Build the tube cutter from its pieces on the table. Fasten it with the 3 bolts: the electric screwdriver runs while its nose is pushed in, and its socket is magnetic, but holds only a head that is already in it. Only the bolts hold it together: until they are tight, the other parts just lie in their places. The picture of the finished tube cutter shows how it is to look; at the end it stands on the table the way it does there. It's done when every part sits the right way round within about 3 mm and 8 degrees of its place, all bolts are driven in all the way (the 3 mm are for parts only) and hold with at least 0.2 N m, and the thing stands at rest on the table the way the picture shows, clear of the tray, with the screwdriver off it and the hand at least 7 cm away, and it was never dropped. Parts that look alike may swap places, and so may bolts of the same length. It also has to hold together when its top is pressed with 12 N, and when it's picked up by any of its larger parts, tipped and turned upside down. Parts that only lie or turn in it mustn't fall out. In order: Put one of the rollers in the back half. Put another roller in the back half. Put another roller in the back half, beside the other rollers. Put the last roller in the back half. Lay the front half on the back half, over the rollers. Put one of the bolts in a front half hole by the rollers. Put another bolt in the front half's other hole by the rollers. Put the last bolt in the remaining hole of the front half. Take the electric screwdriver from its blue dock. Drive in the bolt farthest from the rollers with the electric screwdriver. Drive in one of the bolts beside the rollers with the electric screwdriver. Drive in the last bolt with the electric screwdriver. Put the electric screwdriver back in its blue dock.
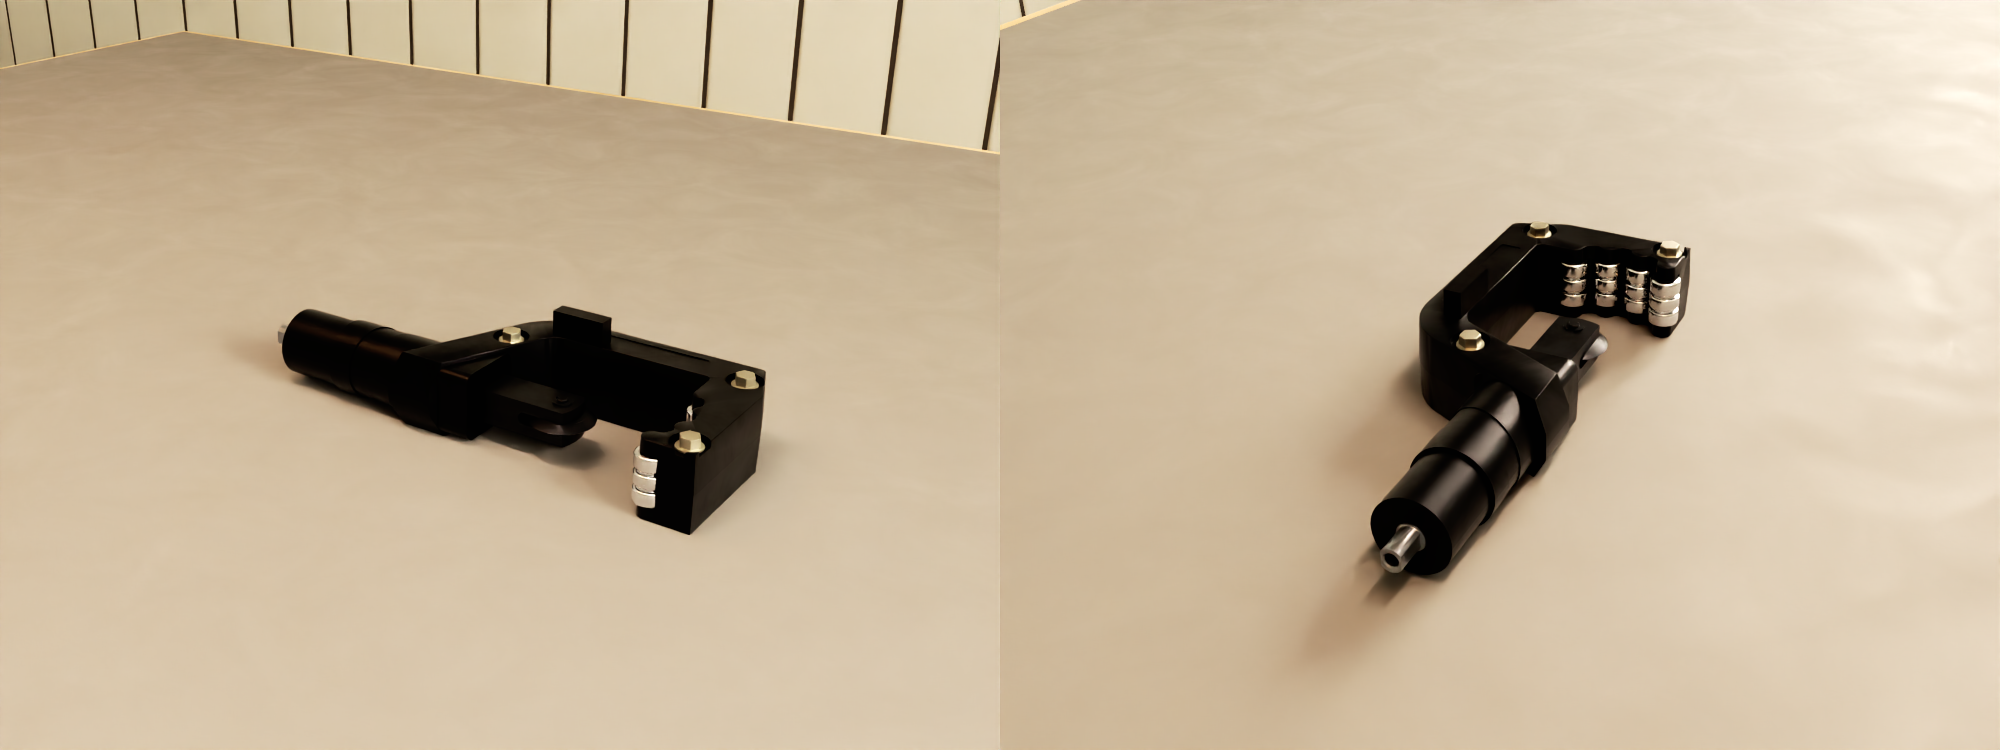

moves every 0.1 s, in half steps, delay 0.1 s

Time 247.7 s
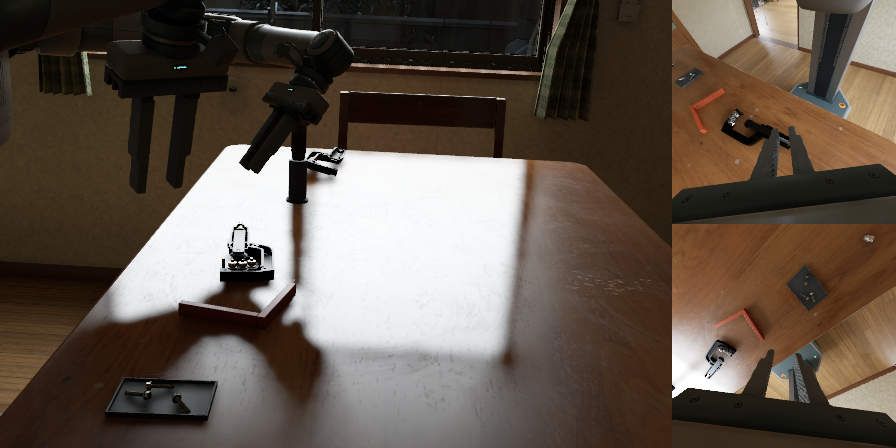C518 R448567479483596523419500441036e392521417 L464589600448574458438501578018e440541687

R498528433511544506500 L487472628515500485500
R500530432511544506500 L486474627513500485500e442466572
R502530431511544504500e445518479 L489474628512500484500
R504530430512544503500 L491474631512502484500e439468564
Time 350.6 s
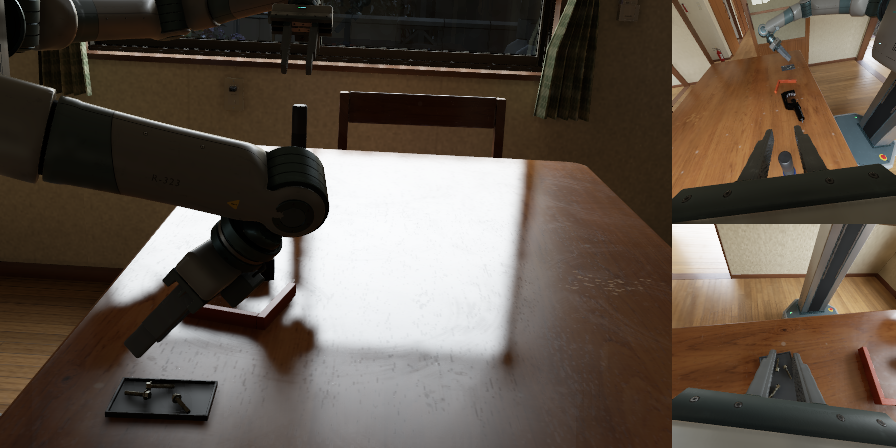C518 R449605452438575524534499594030e408534427 L483552653496559419400501505038e405533723

R495544498
R496526502
hold
hold
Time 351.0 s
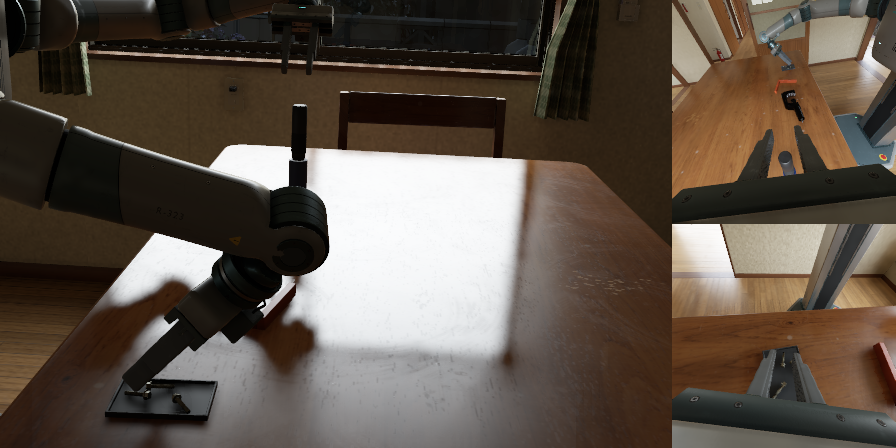C518 R448614451437574522533499594030e409538428 L483552653496559419400501505038e405533723

hold
hold
hold
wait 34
R498500501500500500485
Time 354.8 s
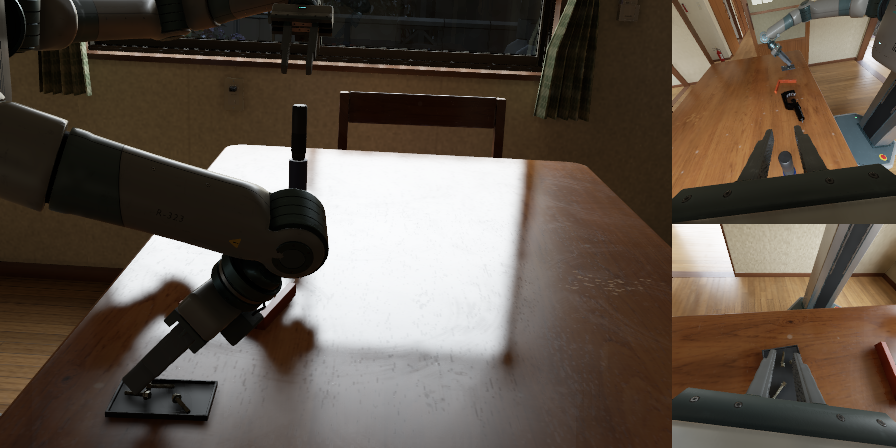C518 R448615451437574522533500594030e409538428 L483552654496559419400501505038e405533723

R498504501500498500500
R498506501
R497508499500498500500
R497510499500498500500
